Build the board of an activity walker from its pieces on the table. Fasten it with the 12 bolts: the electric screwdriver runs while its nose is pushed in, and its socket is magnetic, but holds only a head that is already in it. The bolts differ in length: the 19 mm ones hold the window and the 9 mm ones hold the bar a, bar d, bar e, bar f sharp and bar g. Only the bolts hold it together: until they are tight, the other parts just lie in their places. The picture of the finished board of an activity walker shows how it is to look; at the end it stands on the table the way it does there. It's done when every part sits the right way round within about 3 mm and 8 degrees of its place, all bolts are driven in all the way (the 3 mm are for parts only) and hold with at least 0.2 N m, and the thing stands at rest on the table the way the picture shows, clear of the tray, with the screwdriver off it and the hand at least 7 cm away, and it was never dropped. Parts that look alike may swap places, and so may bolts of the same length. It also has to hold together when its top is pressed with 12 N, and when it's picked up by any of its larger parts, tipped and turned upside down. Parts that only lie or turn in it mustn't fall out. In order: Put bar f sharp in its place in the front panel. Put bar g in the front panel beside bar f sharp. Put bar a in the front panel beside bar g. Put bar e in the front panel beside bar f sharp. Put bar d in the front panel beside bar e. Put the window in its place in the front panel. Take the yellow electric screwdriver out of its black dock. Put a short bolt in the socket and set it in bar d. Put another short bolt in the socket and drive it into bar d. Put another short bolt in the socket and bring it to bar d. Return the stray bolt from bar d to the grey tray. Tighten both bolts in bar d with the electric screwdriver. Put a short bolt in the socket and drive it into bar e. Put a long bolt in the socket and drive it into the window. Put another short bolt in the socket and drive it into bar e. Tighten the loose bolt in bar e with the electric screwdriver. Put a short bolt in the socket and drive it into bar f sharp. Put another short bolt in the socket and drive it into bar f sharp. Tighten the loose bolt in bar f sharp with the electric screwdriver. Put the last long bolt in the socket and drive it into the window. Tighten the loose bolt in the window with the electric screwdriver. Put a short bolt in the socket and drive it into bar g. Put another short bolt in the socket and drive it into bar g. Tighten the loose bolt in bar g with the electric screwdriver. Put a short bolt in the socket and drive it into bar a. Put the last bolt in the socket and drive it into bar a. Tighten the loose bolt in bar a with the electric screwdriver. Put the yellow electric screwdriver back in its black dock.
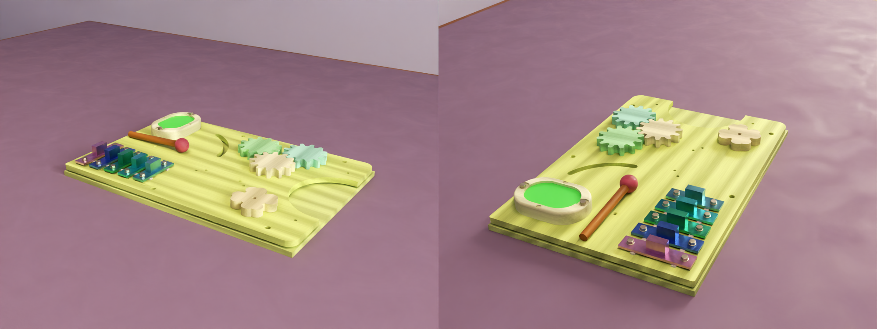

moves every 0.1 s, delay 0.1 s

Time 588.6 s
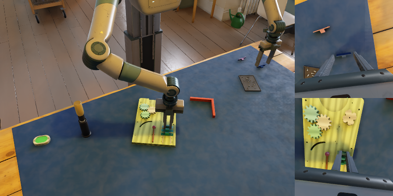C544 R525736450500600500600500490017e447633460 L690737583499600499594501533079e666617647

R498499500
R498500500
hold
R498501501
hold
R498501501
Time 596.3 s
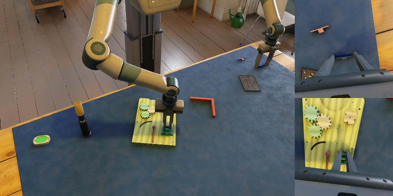C544 R524737450500600500600500490017e447633460 L690741583500600499594500534075e666620646

L499498500500500500490
L499498500500500500490
L499498500500500500490
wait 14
R499499501500500500514
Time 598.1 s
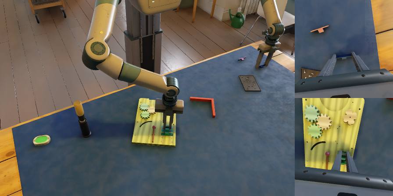C544 R524737450500600500600500490017e447633460 L690741583500600500594501534064e666620645

R499499501500500500511
hold
R499496501 L499495500
R499491501 L499489500
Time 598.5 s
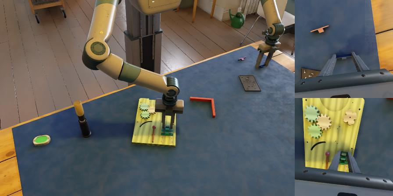C544 R524736450500600500600500490028e447633460 L690741583500600500594501534064e666620645

R502478503503501498500 L496478498499501500500
R508465508506504496500 L490465495499502501500
R518456515512508492500 L478461485496505502500
R529454525519513488500 L463466472494508504500
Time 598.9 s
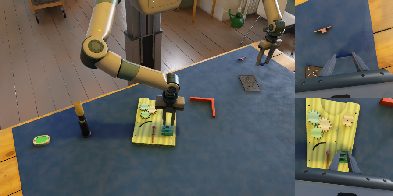C544 R526729451502600504599498488028e446630459 L688734582499600499594501533064e666617647

R538456530524516486500 L451476462491511506500
R545459534528518485500 L444484456490513507500
R547461534530518485500 L441488455489514507500
R548461533532518486500 L440490454488514507500
